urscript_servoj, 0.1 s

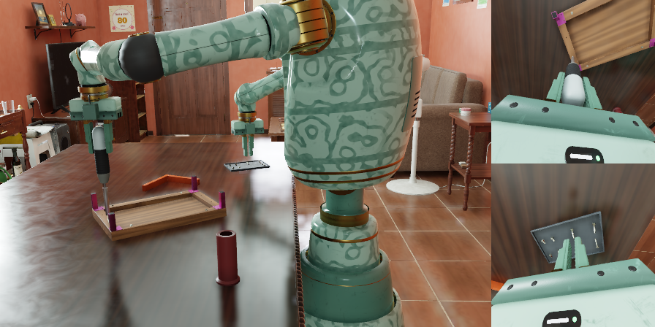R joints 54 62 -77 86 94 -77 -81, 435 -422 48, 0 1 -100, -80 -60 0, 9. L joints 83 43 -81 81 115 -106 -1, 543 276 217, 0 -2 -100, -95 -30 1, 32. Torso joints 370. Base. Camera -227 1250 483, 36 -90 -26, -93 -37 -3
servoj([0.9505, 1.0885, -1.3366, 1.4943, 1.6442, -1.3490, -1.4123]) # right
rq_move(235) # right
servoj([1.4406, 0.7510, -1.4197, 1.4209, 2.0080, -1.8488, -0.0209]) # left
rq_move(181) # left
set_torso([0.370])
set_base([0.000, 0.000, 0.0000])

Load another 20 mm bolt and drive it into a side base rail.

servoj([0.9507, 1.0876, -1.3365, 1.4932, 1.6446, -1.3495, -1.4127]) # right
rq_move(232) # right
servoj([1.4375, 0.7536, -1.4219, 1.4328, 2.0017, -1.8447, -0.0131]) # left
rq_move(204) # left
set_base([0.000, 0.000, -0.0004])
